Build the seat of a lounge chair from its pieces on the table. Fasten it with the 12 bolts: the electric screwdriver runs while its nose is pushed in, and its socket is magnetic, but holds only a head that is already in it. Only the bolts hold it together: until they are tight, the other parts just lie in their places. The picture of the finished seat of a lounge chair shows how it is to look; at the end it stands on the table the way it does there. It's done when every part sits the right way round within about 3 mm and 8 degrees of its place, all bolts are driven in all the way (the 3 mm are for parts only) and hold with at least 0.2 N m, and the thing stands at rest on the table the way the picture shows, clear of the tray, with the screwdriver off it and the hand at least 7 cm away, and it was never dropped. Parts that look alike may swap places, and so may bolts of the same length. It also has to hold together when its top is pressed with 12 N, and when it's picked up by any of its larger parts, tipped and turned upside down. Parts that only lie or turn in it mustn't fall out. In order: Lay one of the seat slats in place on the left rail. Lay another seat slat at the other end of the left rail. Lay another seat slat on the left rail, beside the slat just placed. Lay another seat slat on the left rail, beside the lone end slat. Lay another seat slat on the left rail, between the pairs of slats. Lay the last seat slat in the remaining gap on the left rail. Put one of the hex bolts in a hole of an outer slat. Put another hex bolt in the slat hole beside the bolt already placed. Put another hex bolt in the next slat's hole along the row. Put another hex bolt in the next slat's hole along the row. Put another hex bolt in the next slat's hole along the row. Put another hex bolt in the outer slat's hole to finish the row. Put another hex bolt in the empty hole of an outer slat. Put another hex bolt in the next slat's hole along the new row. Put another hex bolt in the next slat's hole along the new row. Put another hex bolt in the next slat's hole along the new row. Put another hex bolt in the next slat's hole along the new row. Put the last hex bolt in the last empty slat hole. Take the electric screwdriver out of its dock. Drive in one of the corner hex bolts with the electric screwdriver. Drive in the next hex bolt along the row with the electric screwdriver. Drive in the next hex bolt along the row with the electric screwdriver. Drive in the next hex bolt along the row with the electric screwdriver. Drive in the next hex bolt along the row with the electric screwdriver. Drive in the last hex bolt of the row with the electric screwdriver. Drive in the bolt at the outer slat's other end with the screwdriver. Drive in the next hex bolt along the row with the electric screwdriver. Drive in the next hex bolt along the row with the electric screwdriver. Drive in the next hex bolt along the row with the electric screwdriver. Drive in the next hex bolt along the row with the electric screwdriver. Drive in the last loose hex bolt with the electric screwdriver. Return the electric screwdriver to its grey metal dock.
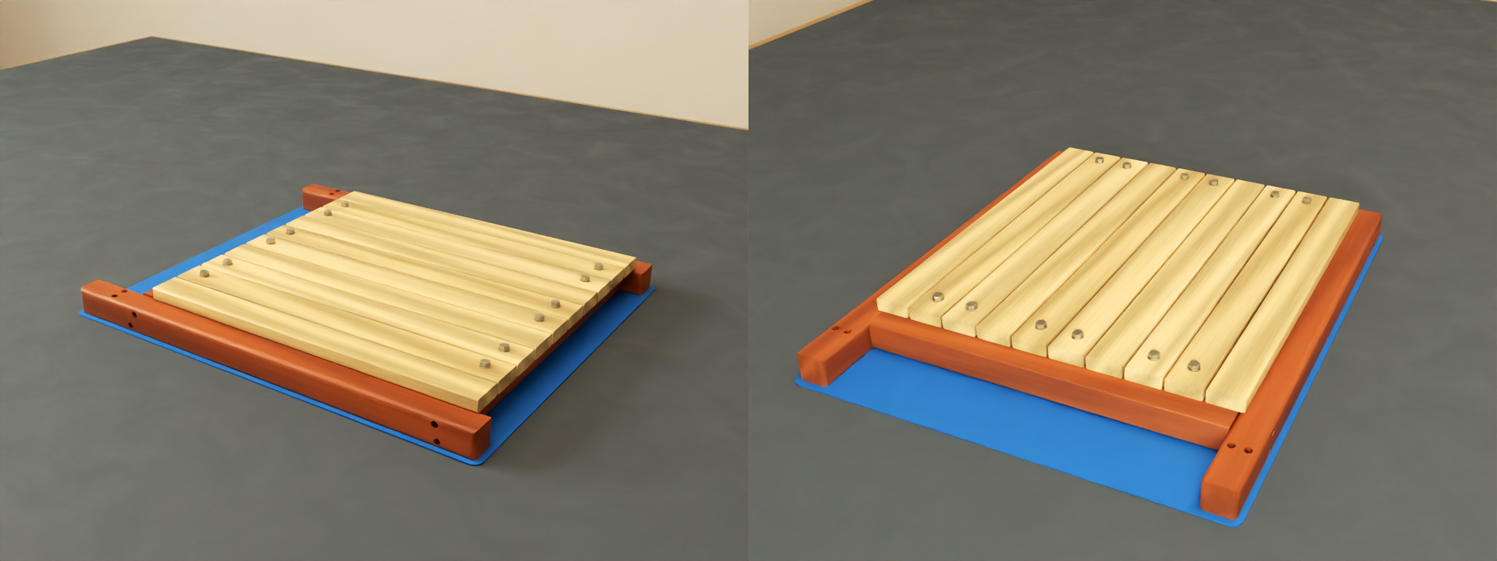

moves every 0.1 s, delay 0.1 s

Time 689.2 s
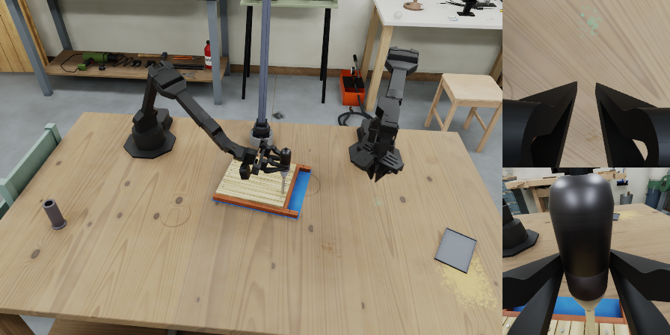C541 R529707493596526486487495401036 L596713478502600495557494418016

R501504501
hold
R501504501
R501504501500500501500
hold
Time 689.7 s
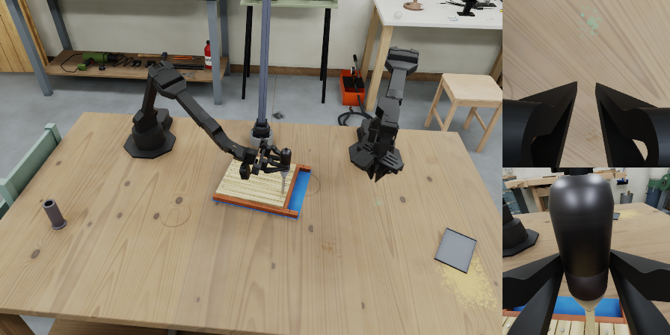C541 R529707493596526486487496401036 L596713478502600495557494418016

hold
hold
hold
R500504501500500502500
hold
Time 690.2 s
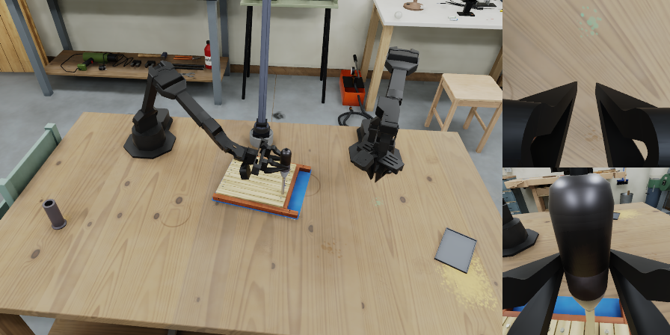C541 R529708493596526486487496401036 L596713478502600495557494418016

R500504501
R500504501
hold
R500504501
hold
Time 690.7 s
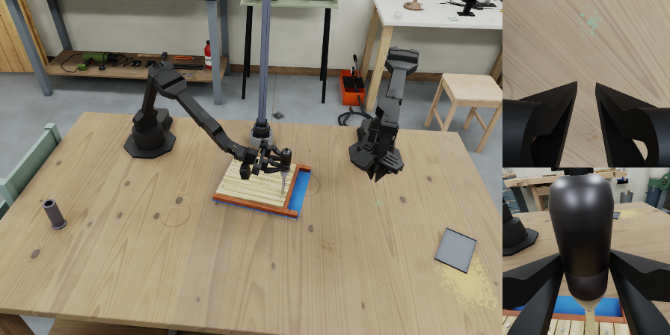C541 R529708493595527486487495401036 L596713478502600495557494418016

R500505501
hold
R499507502
R499508503501500502500
R498509503
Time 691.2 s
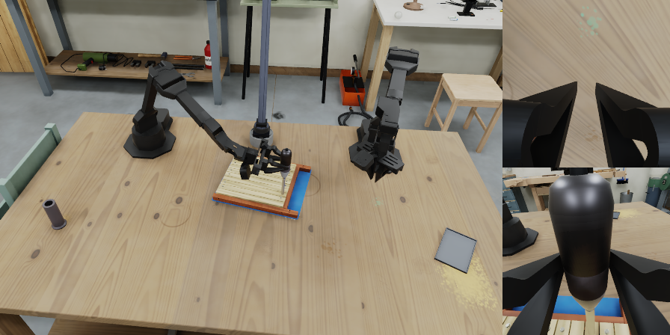C541 R529708493595527486487495401036 L596713478502600495557494418016

R498509504
R498510504
hold
hold
hold
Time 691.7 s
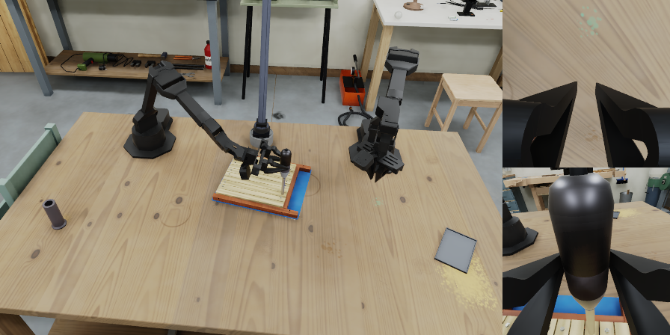C541 R529708493595527486486495401036 L596713478502600495557494418016

R499510504
hold
hold
R499510503
hold
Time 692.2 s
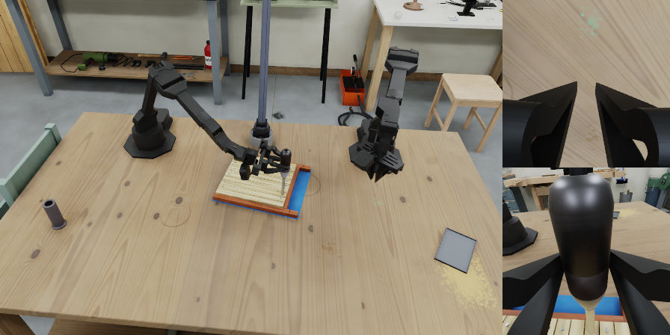C541 R529708493595527486486495401036 L596713478502600495557494418016

hold
R498510503
hold
hold
hold
hold
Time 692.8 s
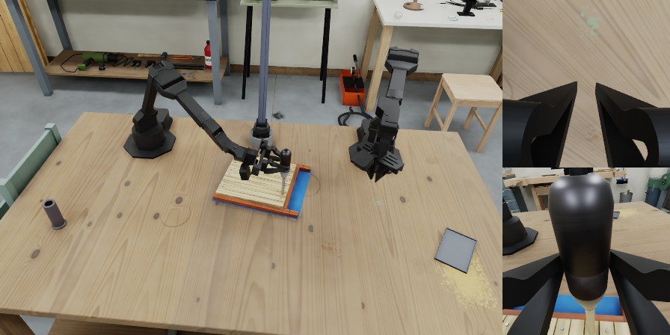C541 R529708493595526486487495401036 L596713478502600495557494418016

hold
R498511503
hold
hold
hold
R499511503
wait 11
R500503502501499501500
R501479498498500496500
R502459496496500493500
R501451495496500492500
R501448495496500492500
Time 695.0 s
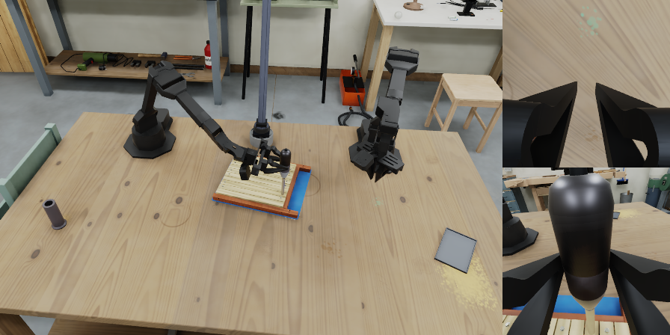C541 R529708493596526486487495401036 L596713478502600495557494418016

R499444495496501492500
R497443495
R494449496496501492500
R489458495496501490500
R484463492496502487500
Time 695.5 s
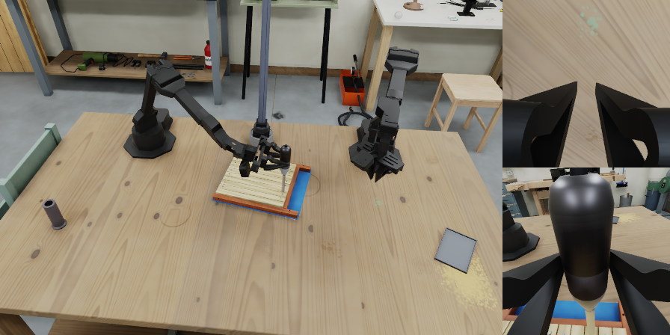C541 R529703492596524486486496401036 L596713478502600495557494418016

R480470489496502486500
R482479487497503487500
R485484488498503490500
R491485492499502492500
hold
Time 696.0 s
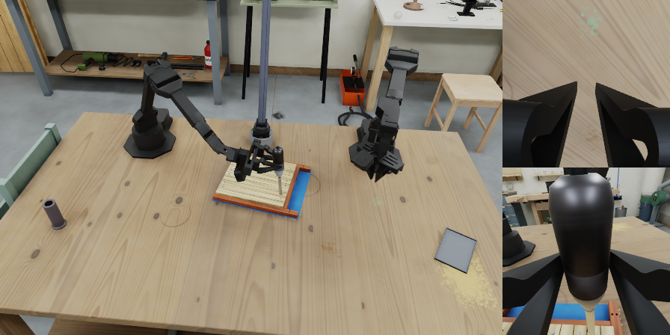C541 R523703489597515483483495402036 L596713478502600495557494418016

hold
hold
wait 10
R501486500
R502487502498499497500
R503489503
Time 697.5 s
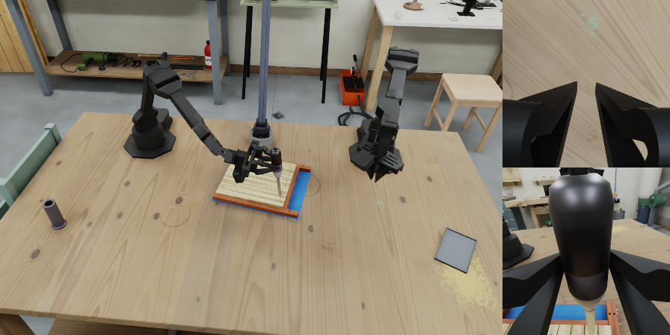C541 R522703489598513482483496402036 L596713478502600495557494418016

R504490504
R504491504
R504490505499499496500
R504488504
R505486502498499496500
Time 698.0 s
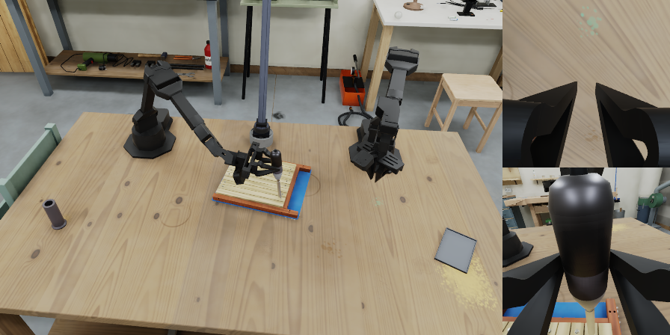C541 R523705489598513483483496402036 L596713478502600495557494418016

hold
R505485501
R505485501498499497500
R506486501
hold
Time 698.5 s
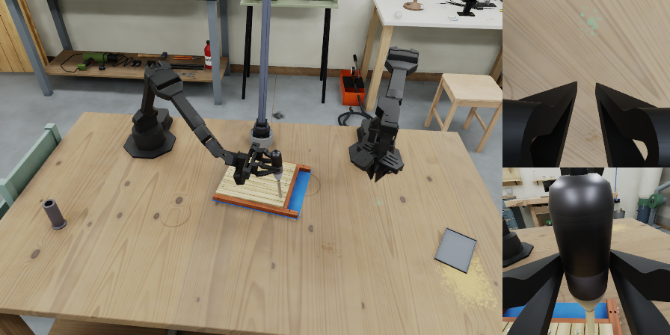C541 R523705489598513483483496402036 L596713478502600495557494418016

hold
R505486501
R505486501
hold
R506486501
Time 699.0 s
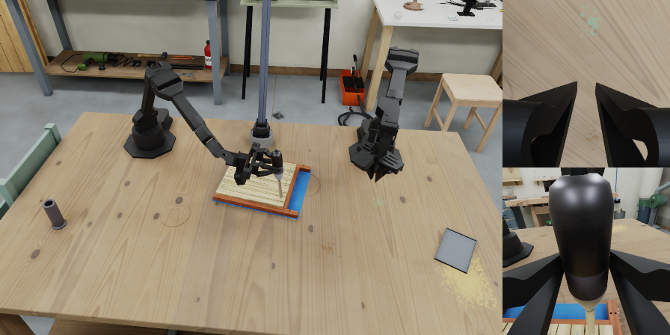C541 R523705489598513483483495402036 L596713478502600495557494418016

hold
hold
R508486501499499499500
R511486500499499501500
R513487499500499503500
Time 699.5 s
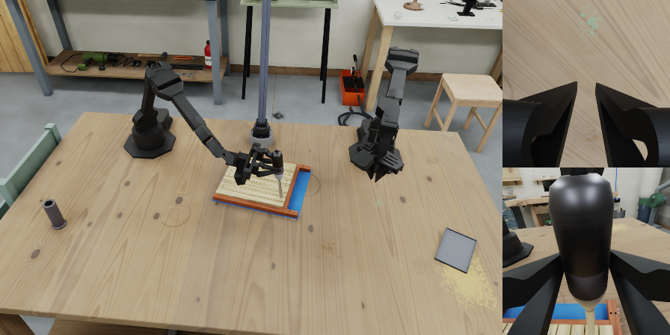C541 R524705488597514483483497402036 L596713478502600495557494418016

R514487500499499505500
R515487501498499505500
R515487501498499505500
R513487501498500504500
hold
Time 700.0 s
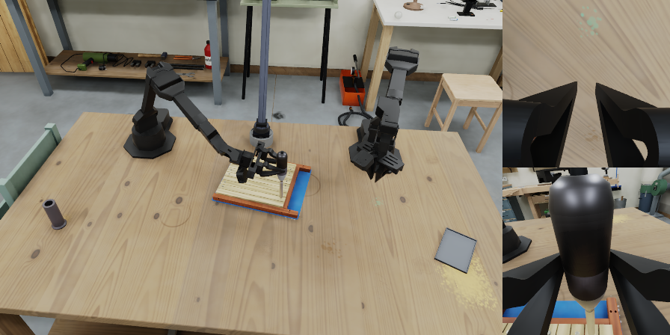C541 R527706487596524482483497402036 L596713478502600495557494418016

hold
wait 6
R504491502498499498500
R500499502499499500500
R498506501500499501500
R497510501500500502500
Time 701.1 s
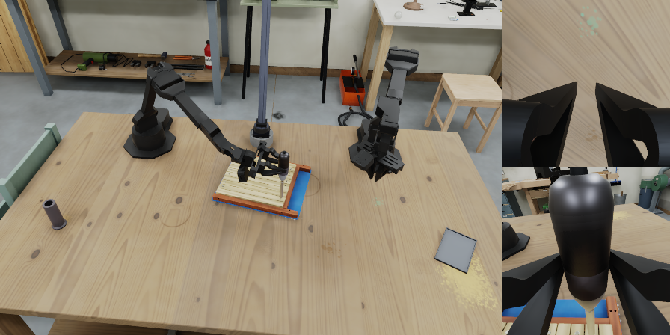C541 R528706487595526482483496402036 L596713478502600495557494418016

R497512500
R498510500
hold
hold
R498509501
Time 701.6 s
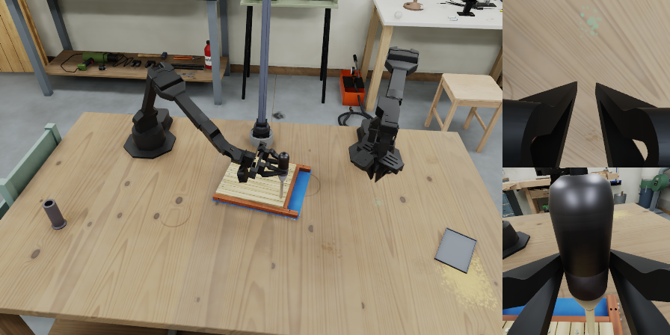C541 R527707487595526482483496402036 L596713478502600495557494418016

R499509502500499502500
hold
R499509502
R499509502
R499509502501500502500
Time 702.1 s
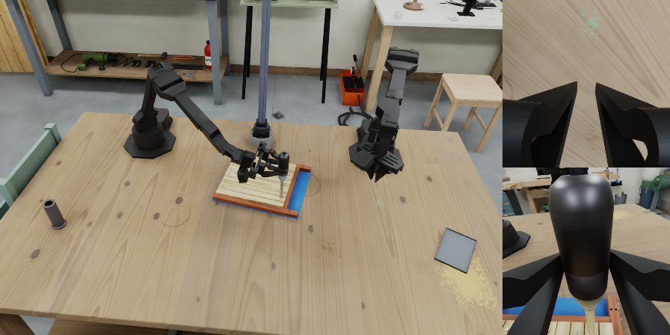C541 R527707487595525483483495402036 L596713478502600495557494418016

hold
hold
hold
hold
hold
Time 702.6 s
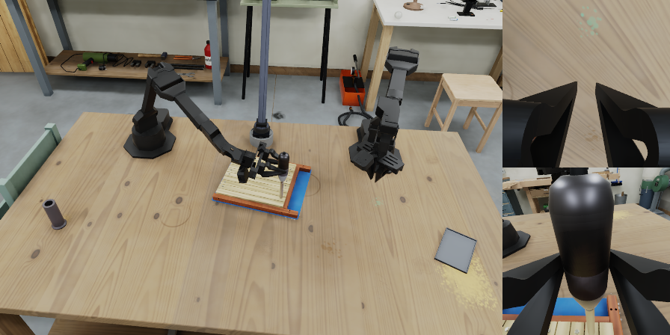C541 R528707487595525483483495402036 L596713478502600495557494418016

hold
hold
hold
R500508501
R500507501
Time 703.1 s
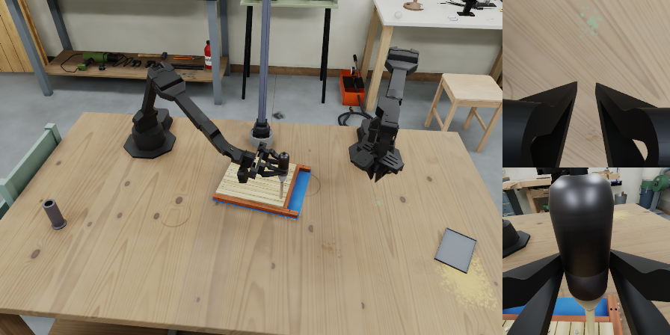C541 R528707487595526483483495402036 L596713478502600495557494418016

R500506501
R501504501
hold
hold
R501504501
